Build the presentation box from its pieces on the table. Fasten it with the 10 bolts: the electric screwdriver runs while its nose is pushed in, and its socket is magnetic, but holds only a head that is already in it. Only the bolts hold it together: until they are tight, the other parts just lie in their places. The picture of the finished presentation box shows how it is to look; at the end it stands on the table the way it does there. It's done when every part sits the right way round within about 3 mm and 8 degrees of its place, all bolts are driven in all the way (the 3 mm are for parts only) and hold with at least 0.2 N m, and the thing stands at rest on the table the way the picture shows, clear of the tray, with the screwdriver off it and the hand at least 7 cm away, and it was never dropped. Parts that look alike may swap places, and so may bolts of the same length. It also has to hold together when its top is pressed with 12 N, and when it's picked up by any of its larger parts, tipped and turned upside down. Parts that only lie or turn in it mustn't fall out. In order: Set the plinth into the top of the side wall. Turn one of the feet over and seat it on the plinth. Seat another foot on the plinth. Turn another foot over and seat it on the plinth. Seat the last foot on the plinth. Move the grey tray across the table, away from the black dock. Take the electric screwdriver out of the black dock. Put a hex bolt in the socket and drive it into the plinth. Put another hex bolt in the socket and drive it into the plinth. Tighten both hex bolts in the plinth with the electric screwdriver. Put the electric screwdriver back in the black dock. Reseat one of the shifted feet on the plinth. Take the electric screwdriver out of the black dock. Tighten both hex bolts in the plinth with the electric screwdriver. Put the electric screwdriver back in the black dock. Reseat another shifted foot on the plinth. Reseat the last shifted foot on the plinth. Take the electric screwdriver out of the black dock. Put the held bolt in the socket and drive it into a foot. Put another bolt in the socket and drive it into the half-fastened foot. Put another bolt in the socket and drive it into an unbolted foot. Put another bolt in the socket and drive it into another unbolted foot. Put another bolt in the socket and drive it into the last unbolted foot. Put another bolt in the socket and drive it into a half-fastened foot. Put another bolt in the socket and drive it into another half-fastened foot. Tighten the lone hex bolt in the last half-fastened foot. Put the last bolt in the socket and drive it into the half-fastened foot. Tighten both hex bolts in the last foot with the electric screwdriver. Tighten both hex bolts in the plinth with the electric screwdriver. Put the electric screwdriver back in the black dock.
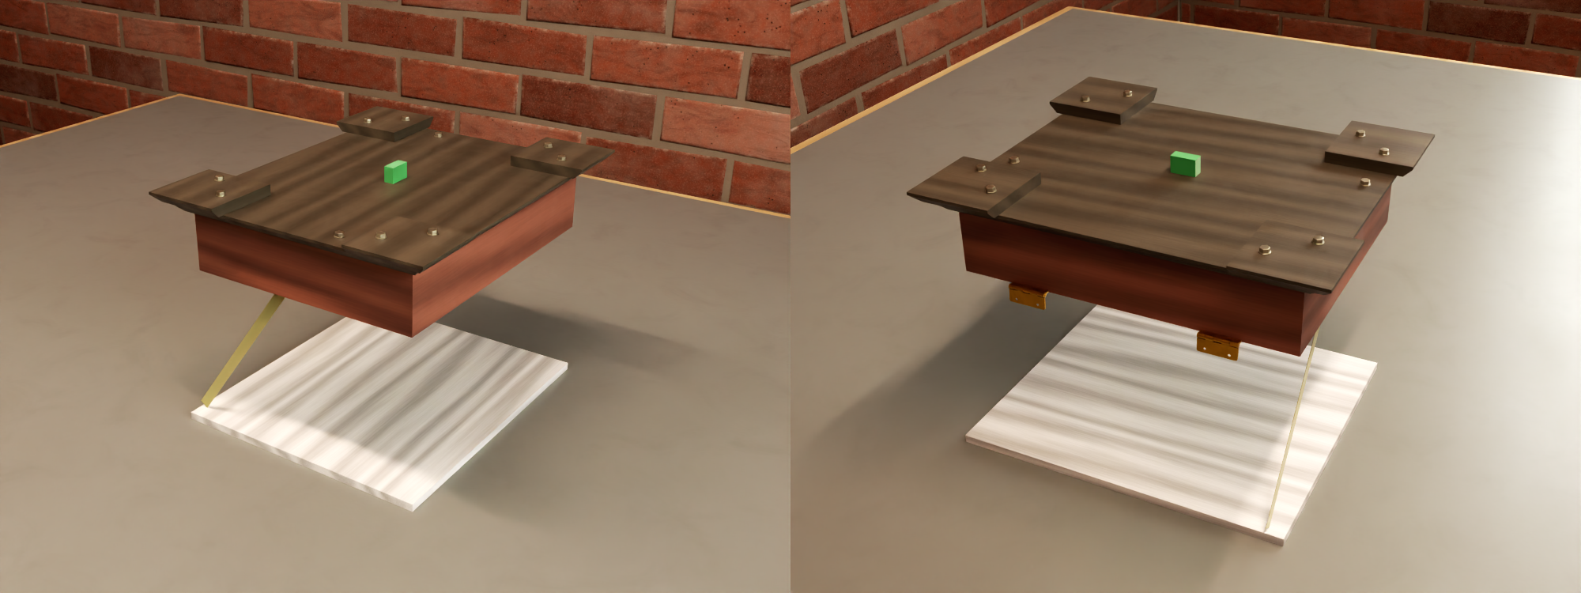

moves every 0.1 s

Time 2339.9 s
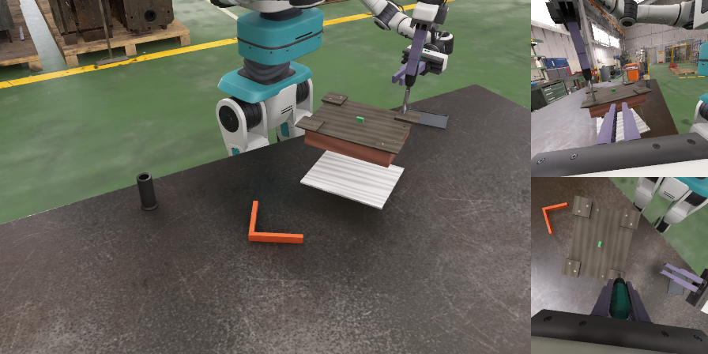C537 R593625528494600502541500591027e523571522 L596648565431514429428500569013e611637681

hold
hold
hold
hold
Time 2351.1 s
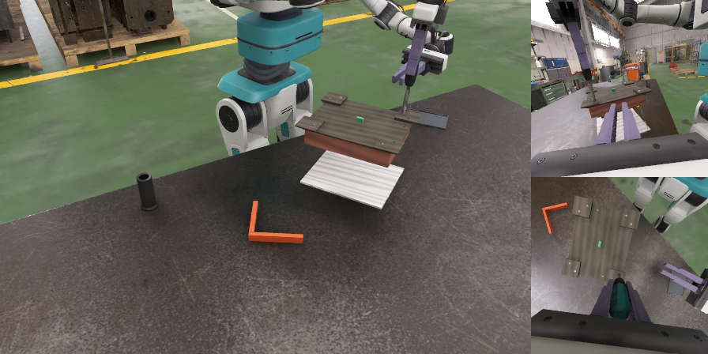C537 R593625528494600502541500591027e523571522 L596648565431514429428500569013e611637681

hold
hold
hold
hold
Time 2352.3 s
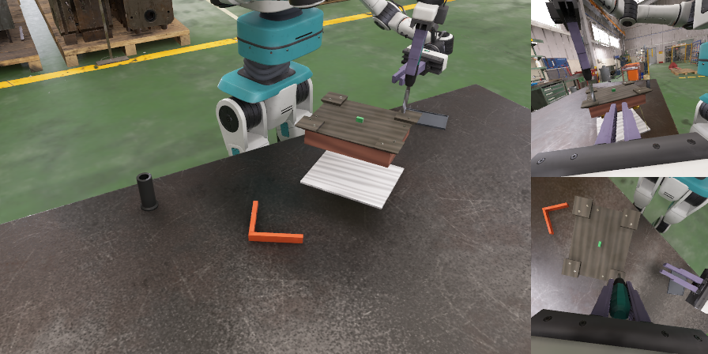C537 R593625528494600502541500591027e523571522 L596648565431514429428500569013e611637681

hold
hold
hold
hold
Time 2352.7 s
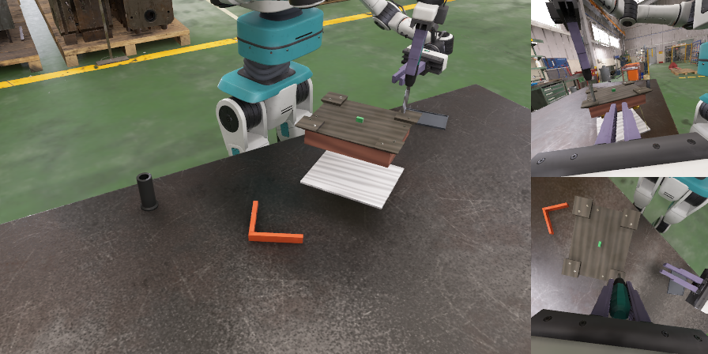C537 R593625528494600502541500591027e523571522 L596648565431514429428500569013e611637681

hold
hold
hold
hold
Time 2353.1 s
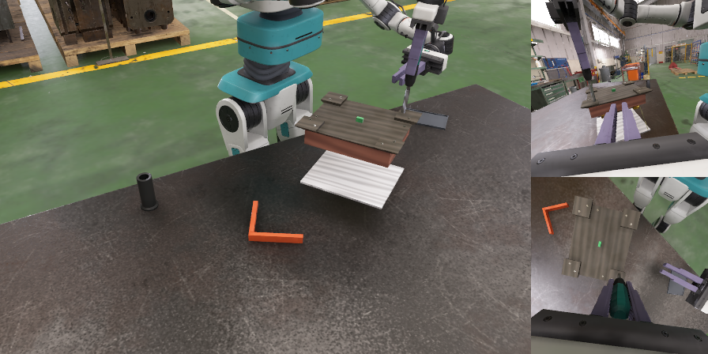C537 R593625528494600502541500591027e523571522 L596648565431514429428500569013e611637681

hold
hold
hold
hold
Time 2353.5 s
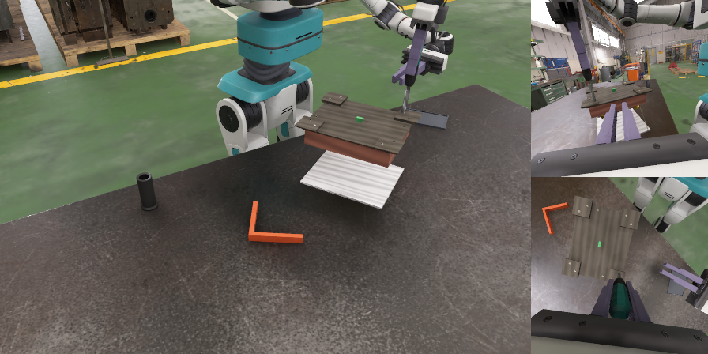C537 R593625528494600502541500591027e523571522 L596648565431514429428500569013e611637681

hold
hold
hold
hold
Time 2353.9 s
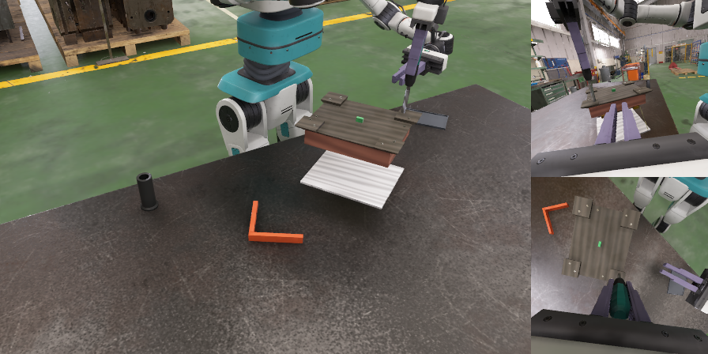C537 R593625528494600502541500591027e523571522 L596648565431514429428500569013e611637681

hold
hold
hold
hold
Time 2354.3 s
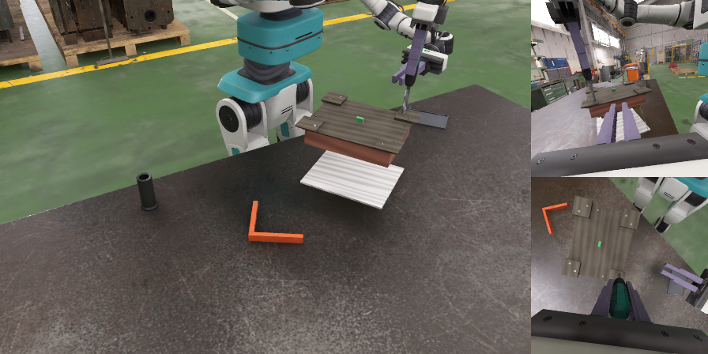C537 R593625528494600502541500591027e523571522 L596648565431514429428500569013e611637681

hold
hold
hold
hold
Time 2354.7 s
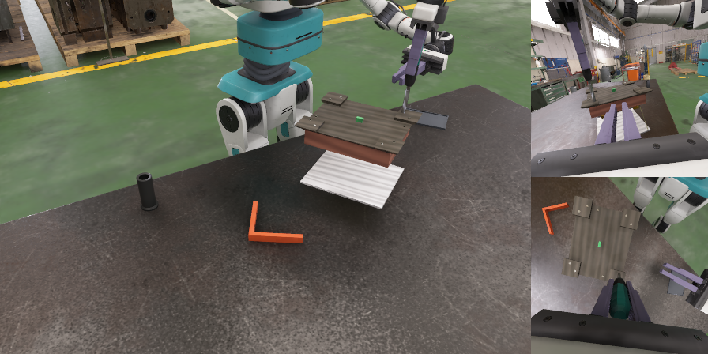C537 R593625528494600502541500591027e523571522 L596648565431514429428500569013e611637681

hold
hold
hold
hold
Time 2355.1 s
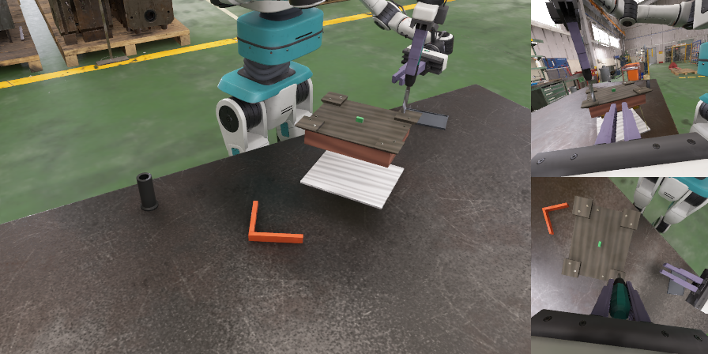C537 R593625528494600503541500591027e523571522 L596648565431514429428500569013e611637681

hold
hold
hold
hold
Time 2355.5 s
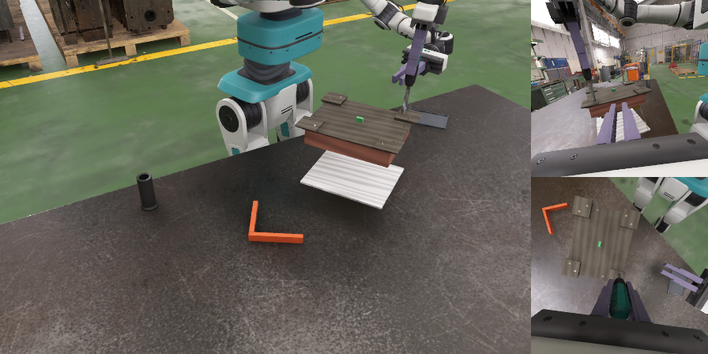C537 R593625528494600503541500591027e523571522 L596648565431514429428500569013e611637681

hold
hold
hold
hold
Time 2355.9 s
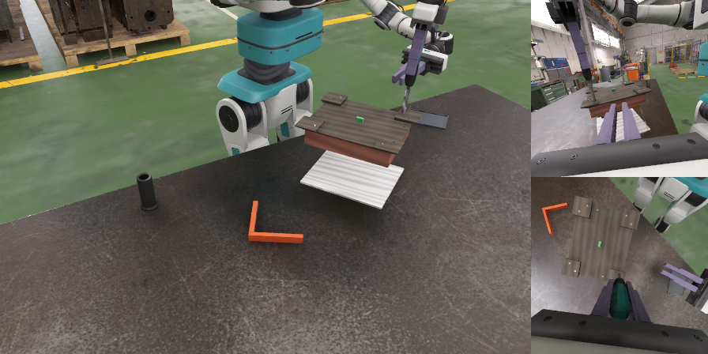C537 R593625528494600503541500591027e523571522 L596648565431514429428500569013e611637681

hold
hold
hold
hold
